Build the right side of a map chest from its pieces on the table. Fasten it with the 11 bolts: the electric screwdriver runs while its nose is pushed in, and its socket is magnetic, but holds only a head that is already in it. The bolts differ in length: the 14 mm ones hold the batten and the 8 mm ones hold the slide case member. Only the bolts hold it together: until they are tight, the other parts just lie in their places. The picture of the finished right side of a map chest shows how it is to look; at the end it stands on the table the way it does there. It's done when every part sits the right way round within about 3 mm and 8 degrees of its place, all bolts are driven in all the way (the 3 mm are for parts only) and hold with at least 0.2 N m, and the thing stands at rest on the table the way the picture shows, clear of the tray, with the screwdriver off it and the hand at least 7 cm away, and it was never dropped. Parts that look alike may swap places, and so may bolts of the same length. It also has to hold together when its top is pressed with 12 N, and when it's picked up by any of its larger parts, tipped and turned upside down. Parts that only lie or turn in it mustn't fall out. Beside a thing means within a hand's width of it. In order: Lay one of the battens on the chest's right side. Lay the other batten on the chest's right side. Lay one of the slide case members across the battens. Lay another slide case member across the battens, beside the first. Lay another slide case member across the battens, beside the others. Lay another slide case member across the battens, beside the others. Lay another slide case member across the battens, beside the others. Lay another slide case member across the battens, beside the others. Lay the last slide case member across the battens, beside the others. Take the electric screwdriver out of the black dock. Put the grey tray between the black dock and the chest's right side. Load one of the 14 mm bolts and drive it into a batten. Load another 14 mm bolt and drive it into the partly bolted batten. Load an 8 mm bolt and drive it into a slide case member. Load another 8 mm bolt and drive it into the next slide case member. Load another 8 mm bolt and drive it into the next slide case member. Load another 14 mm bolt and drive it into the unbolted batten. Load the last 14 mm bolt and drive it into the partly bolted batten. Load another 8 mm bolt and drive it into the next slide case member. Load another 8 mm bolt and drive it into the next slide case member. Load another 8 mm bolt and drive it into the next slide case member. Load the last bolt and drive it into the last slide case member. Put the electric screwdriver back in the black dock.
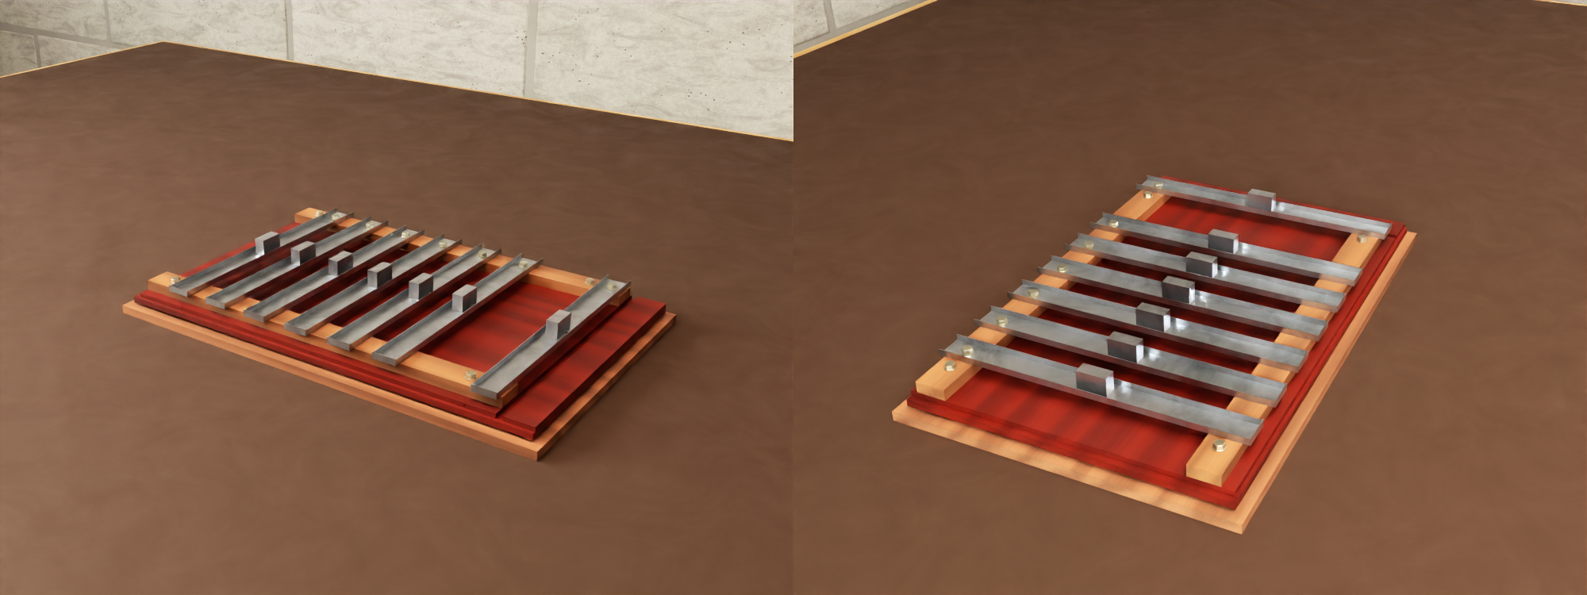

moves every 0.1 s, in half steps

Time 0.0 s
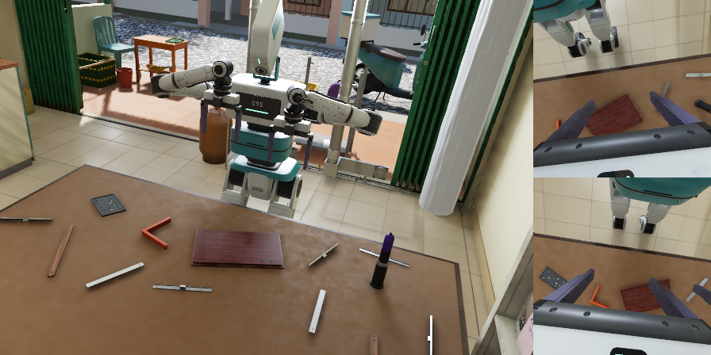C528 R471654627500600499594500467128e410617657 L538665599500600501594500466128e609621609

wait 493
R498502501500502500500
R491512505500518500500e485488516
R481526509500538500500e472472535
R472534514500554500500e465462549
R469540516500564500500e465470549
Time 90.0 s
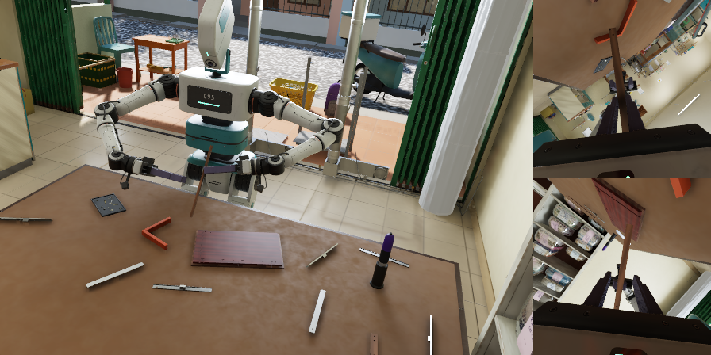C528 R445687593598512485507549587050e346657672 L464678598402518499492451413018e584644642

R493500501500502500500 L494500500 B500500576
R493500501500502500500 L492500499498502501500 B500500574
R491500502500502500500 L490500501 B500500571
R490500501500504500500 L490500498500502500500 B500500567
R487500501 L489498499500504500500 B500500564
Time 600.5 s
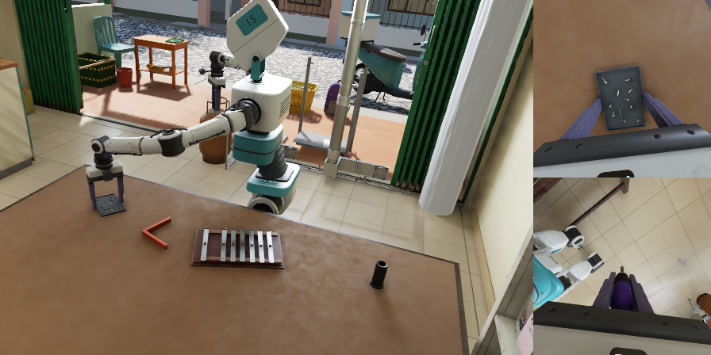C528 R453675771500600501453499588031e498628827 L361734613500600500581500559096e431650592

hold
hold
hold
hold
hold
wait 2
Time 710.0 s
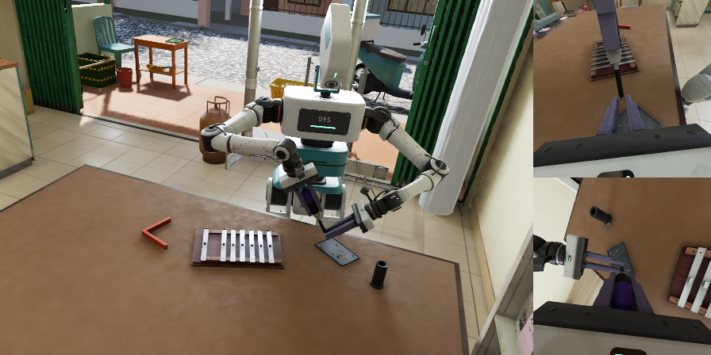C528 R565692562550587500414550491030e468646601 L577716562422562501502501600012e685666612

hold
hold
hold
hold
hold
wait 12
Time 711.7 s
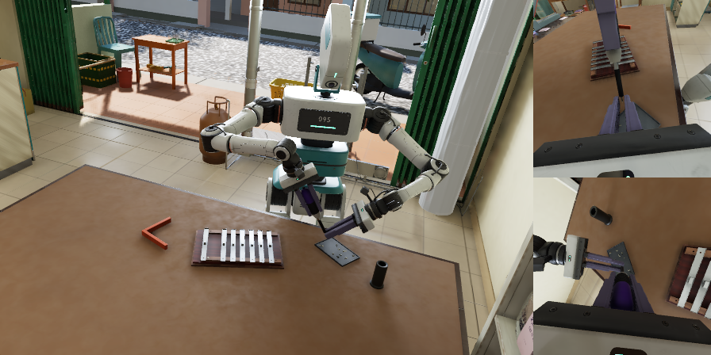C528 R565692562550587499414550491030e468646601 L577716562422562501502501600012e685666612

hold
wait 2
R496492501 L504498502
R487480501 L511492501502500499500
R476472494503506503500 L516496500511490491500
R467472484508514509500 L516508500527474476500
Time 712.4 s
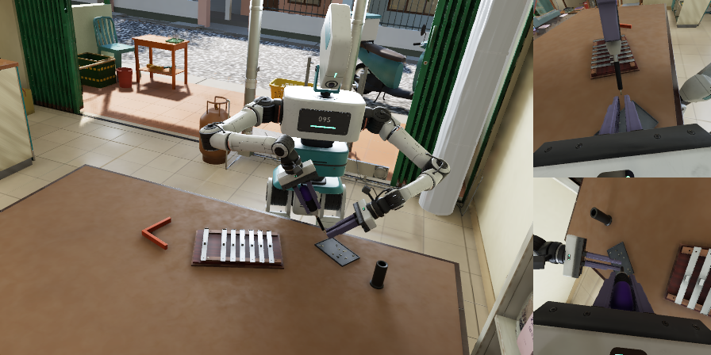C528 R562688561549587499413549493030e467644602 L579715562424564501499497600012e686664612

R457484471513526515500 L513518502538462467500
R453500461517538522500 L508522501538458464500
R451508455518544527500 L510524499537454463500
R452508454516546528500 L510524499534450463500
R449510454515548529500 L511522501529448464503
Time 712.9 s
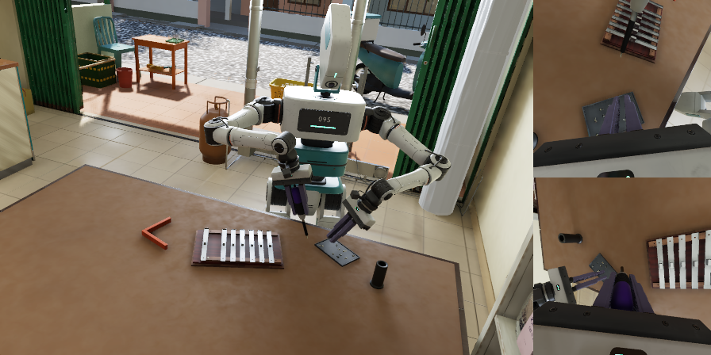C528 R550688551530595500409528531030e472637598 L583721562449586501455472585012e680657602

R451508455512548529500 L511520501525446462500
R451508455508548527500 L511520501523444462500e452476460
R449510454505550527500e534476484 L511520501518442463496
R455516460503542524500 L511518501514442464500
R469524474500530518500 L511516501510444465500
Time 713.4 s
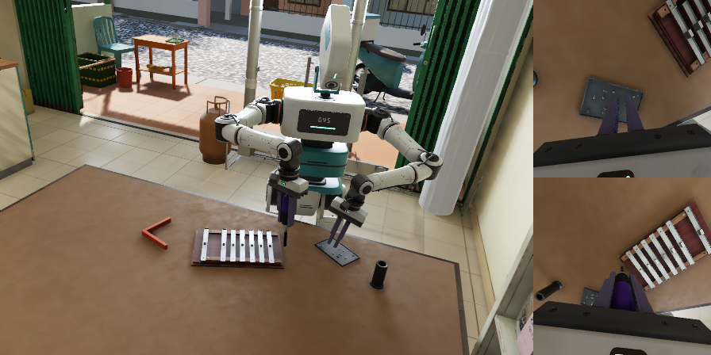C528 R536692539505600500428503570030e481632593 L586727562481598500411483543015e667652593

R483530486499516511500 L508514501505452469504
R492526494500506503500 L506512500503462476500
R499516498 L504508502500474484500
R498506501 L503502500499488493500
hold
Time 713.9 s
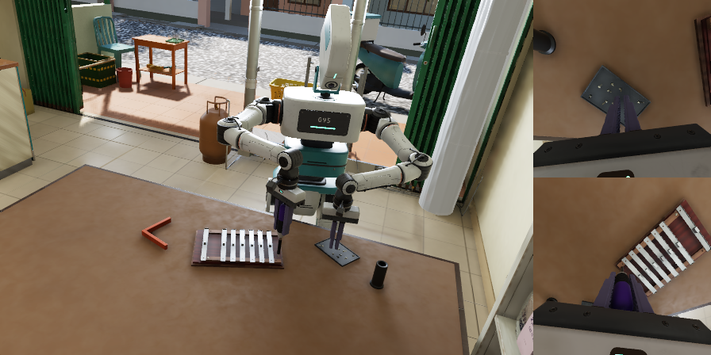C528 R533698537500600500434500575030e482634592 L588729562501600499401501513009e657651588

hold
hold
hold
hold
hold
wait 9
